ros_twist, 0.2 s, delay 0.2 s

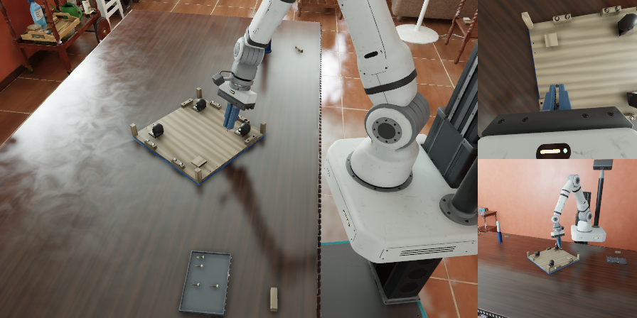R 424 -252 82, 28 20 -94, 62 -79 1, 6. Base. Camera 486 645 776, -7 -73 -68, -99 10 0

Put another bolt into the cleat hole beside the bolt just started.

twist: {linear: {x: -0.110, y: -0.148, z: -0.009}, angular: {x: 0.11, y: -0.14, z: 0.10}}
gripper: {position: 0.004}
cmd_vel: {linear: {x: 0.000, y: 0.000}, angular: {z: 0.00}}
